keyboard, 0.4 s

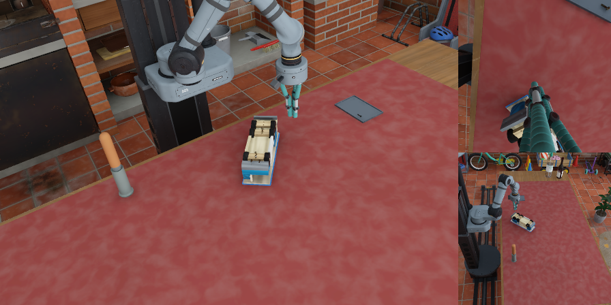R 117 844 1222, 0 100 0, 100 0 0, 5. Base. Camera 906, -8 63 77, 99 13 0

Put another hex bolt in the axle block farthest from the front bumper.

> a10 r32 s7 x5
